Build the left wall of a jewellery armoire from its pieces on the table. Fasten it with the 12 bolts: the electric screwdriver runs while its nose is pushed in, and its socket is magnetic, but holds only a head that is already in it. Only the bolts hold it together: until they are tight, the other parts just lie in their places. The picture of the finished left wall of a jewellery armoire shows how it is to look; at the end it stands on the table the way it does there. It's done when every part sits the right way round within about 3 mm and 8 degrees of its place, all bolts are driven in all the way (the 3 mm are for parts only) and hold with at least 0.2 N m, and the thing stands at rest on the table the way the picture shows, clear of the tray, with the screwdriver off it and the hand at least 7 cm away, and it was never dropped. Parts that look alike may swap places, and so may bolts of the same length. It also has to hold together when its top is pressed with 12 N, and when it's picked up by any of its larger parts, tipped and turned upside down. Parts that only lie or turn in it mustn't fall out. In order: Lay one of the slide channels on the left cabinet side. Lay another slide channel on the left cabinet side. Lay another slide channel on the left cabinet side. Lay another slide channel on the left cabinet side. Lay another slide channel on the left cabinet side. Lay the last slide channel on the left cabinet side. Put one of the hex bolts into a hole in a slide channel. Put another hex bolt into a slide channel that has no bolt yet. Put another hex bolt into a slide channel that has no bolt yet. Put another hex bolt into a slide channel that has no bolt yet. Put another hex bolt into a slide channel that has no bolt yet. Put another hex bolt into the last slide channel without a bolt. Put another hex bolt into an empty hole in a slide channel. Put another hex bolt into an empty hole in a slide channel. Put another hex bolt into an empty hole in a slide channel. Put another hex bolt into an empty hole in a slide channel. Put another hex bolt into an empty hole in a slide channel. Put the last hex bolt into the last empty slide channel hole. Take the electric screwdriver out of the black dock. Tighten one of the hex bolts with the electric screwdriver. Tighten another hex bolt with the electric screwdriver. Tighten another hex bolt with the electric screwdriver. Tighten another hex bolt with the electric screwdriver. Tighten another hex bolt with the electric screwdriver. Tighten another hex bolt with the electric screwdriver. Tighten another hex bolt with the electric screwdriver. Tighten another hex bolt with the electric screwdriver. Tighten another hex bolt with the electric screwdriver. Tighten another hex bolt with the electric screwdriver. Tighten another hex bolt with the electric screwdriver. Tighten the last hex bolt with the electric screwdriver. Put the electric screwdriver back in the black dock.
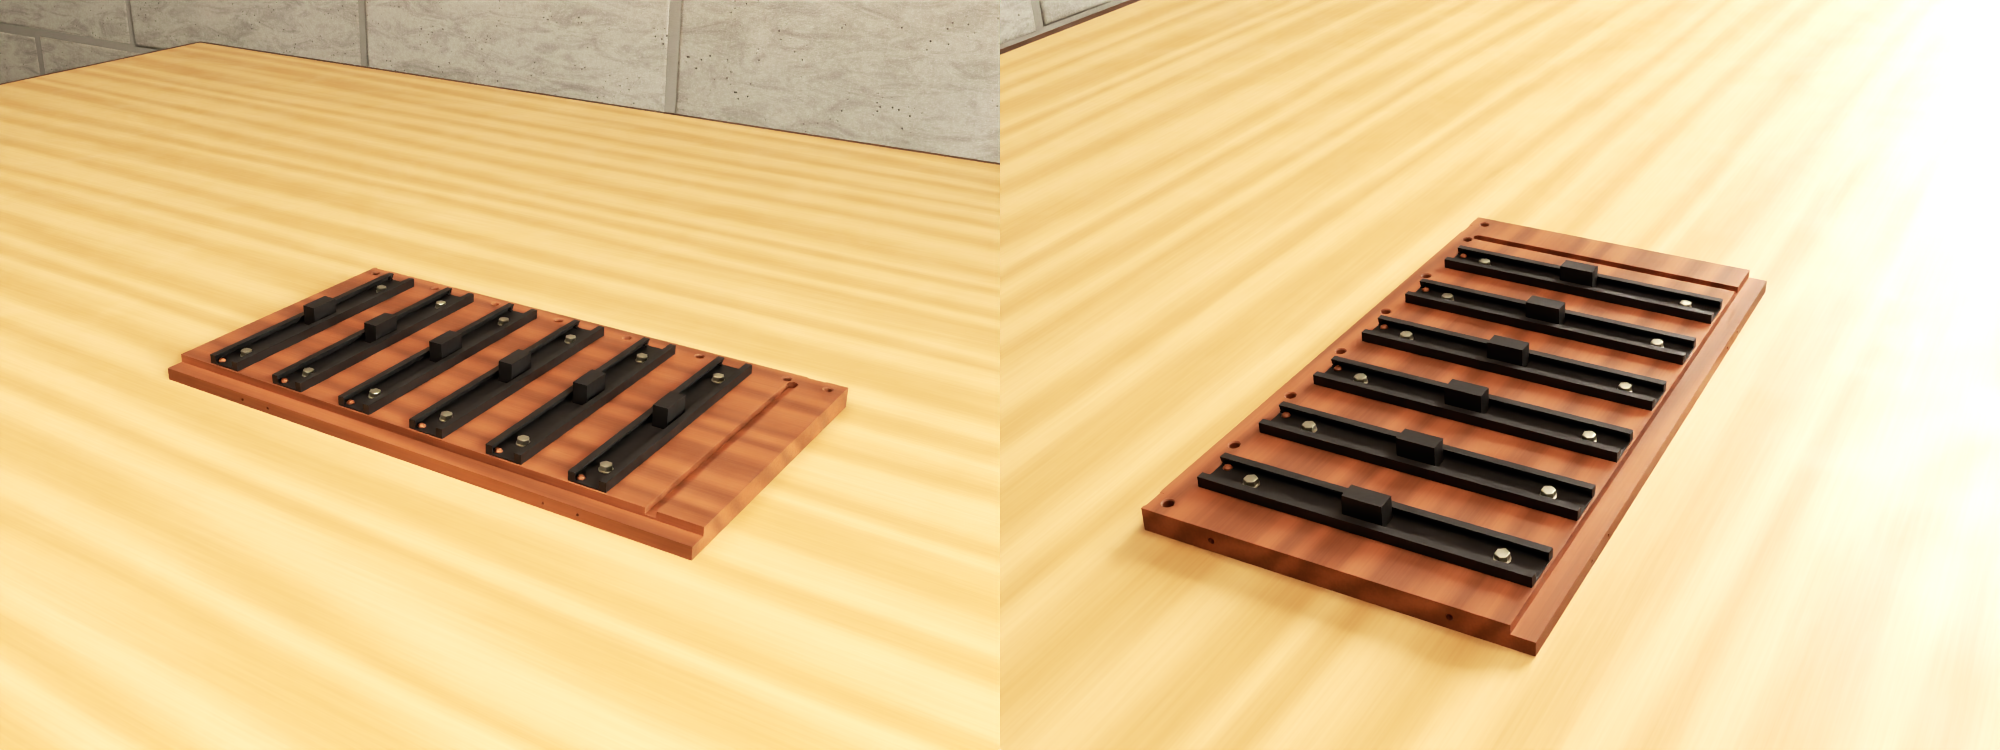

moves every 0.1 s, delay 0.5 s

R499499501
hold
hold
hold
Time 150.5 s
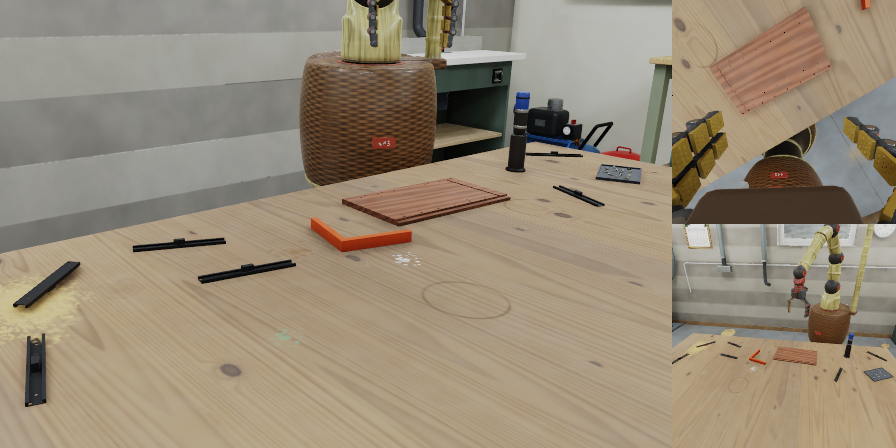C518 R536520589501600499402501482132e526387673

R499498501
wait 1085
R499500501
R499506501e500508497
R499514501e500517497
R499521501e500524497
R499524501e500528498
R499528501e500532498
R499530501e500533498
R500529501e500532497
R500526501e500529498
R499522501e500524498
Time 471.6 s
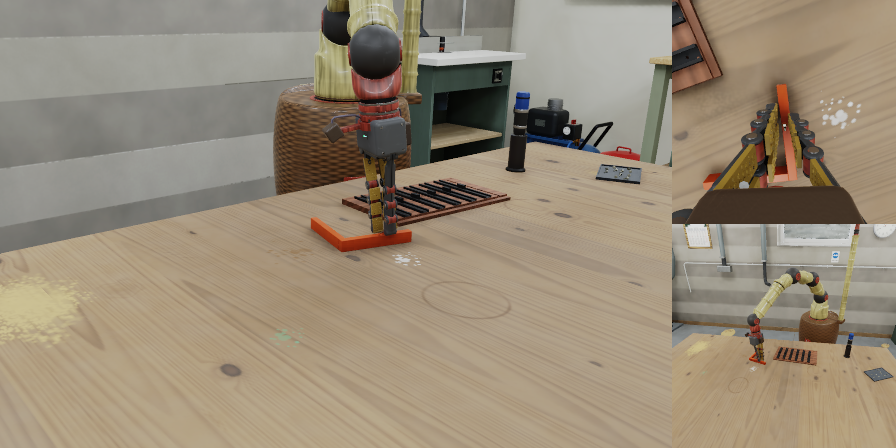C518 R524586515512599503535499406014e510458601

R502495502494500515500
R503496503494500516500
R503497502493499516500
R502497501493499517500
R502497502493499517500
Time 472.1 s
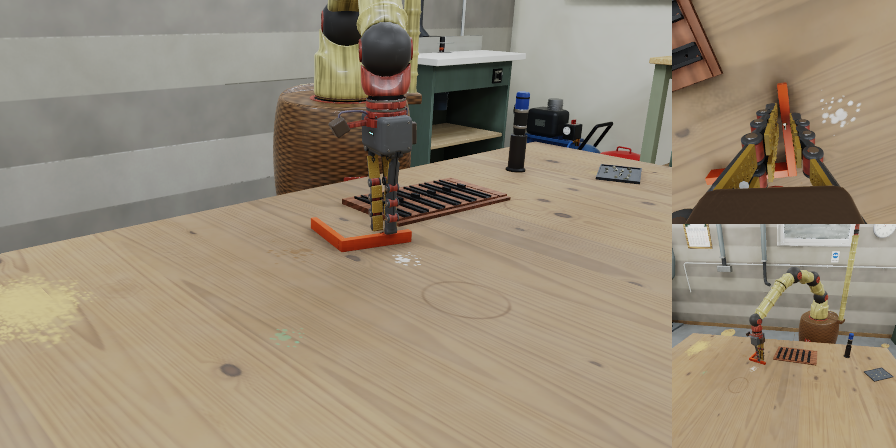C518 R524585515502600499536499407015e514456604

R502497501493499517500
R502497502493499516500
R502498502494500516500
R501498502493500517500
R501500502493499517500
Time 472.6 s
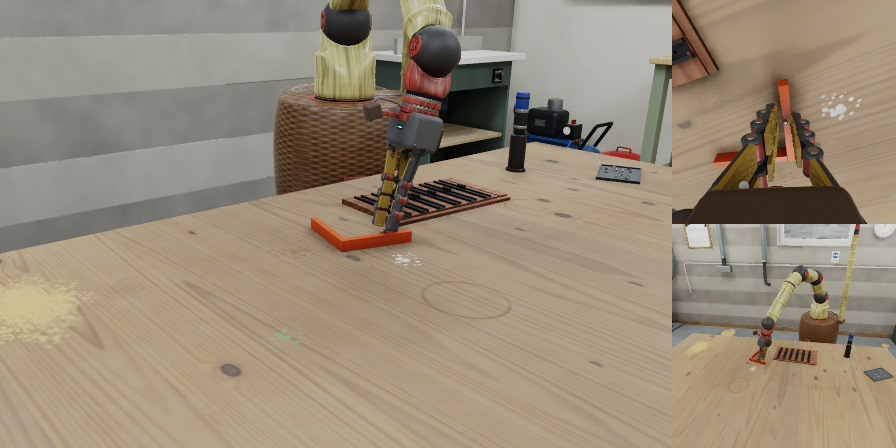C518 R525584516473595487538498407015e525454608

R502499502493499516500
R501499502493499516500
R500500502493499517500
R501501502493500517500
R501501502493500516500
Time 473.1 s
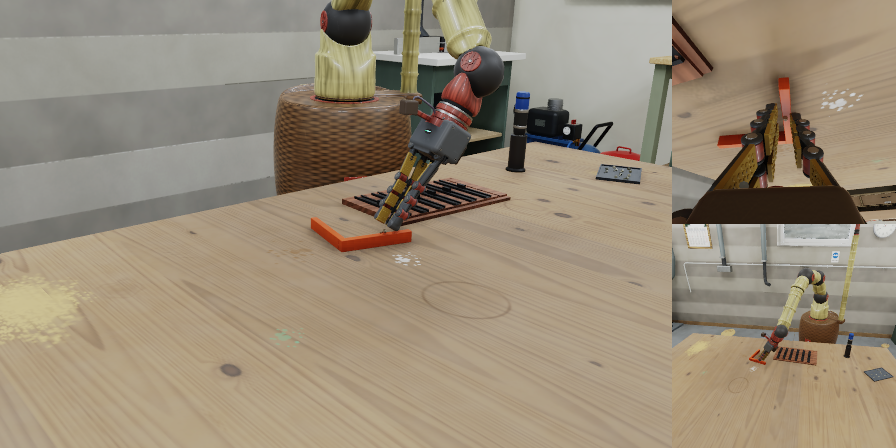C518 R527585517447581476539499408015e536459609

R500501502493499516500
R500501502493499517496
R501502502493499516500
R501503502494499515500
R500501502495499513506
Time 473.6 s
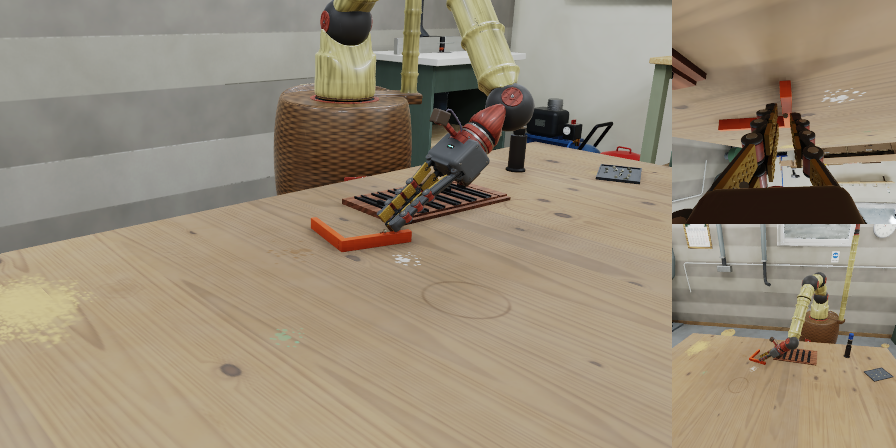C518 R527586517427559467541499409015e546470609

R500501502496500509500
R500499501498500505500
hold
hold
hold
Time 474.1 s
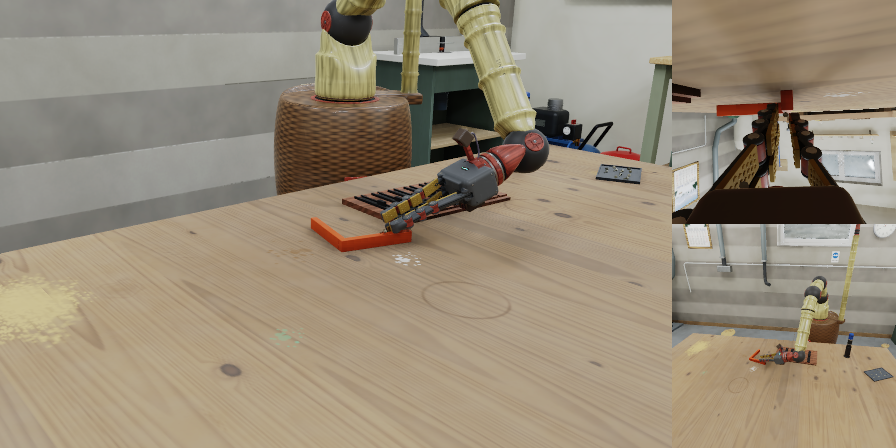C518 R528587518415534460542501409011e553485607

hold
hold
hold
hold
hold
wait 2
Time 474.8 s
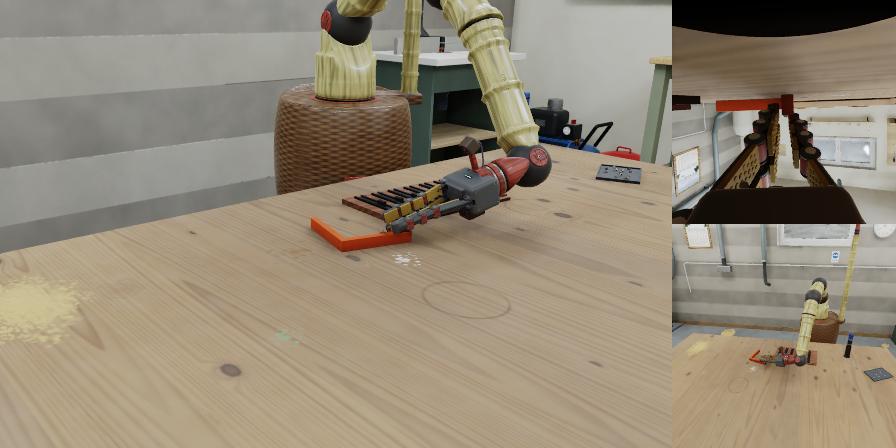C518 R528587518413529460542501409011e554488607

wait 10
R498498501
R497499501
R495499501
R495499501
R495500501
R496501501
hold
R497502501
hold
hold
hold
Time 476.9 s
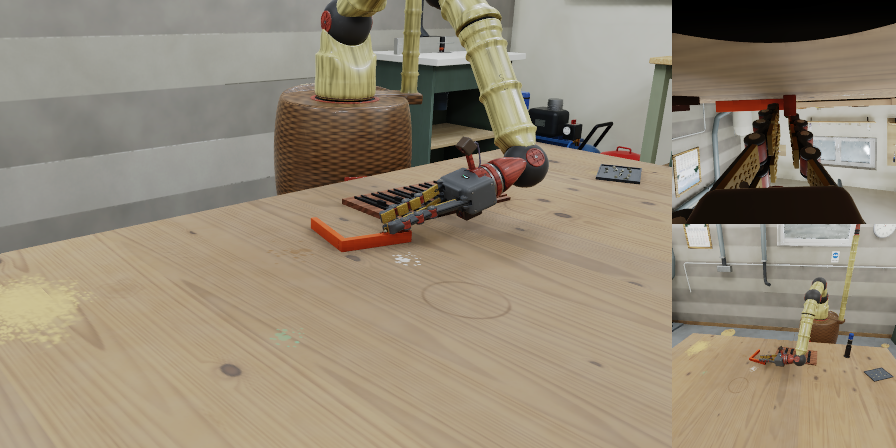C518 R527588517413529459543501410011e554488607

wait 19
R497501501500501499500
R498500500
R498499499501502500500
R498498499501503500500
R497497499
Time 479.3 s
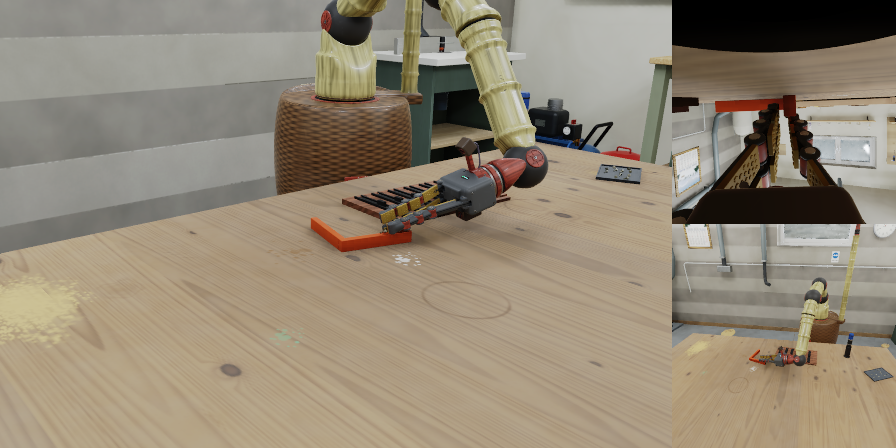C518 R527588517413528459543500410010e554488606

R496497499
R495497499
R496498499
hold
R498499501
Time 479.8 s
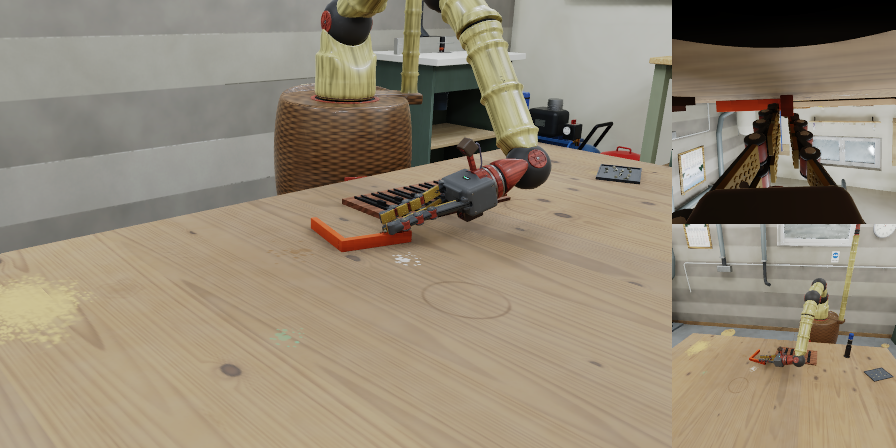C518 R526588517412529462540501408011e554489606

hold
hold
hold
hold
hold
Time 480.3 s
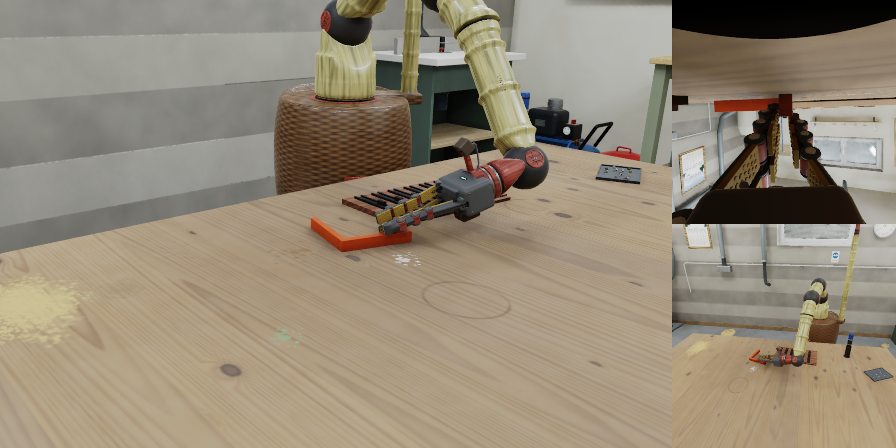C518 R525588516412529462540501408011e553489605

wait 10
R499498501500500500496
hold
hold
hold
hold
hold
hold
hold
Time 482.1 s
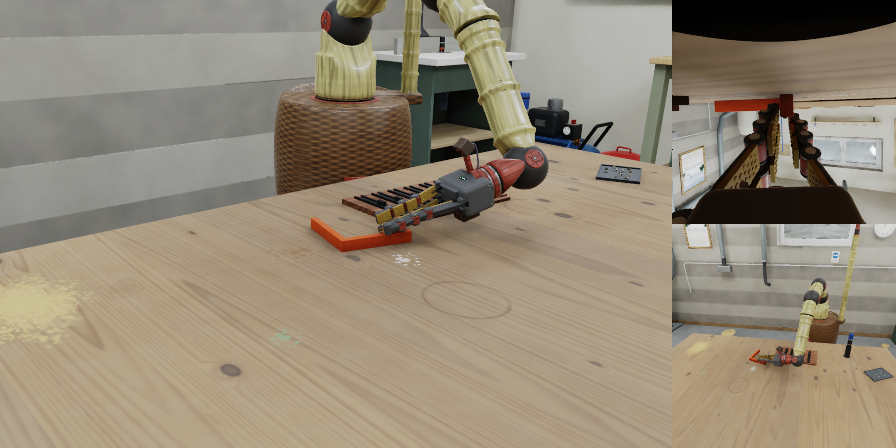C518 R525588516412529462540501408011e553489605

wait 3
R499497500
R499496500
R499493501
R498489502
R498484503500500499500
R498480505500501498500
R497481510502501495500
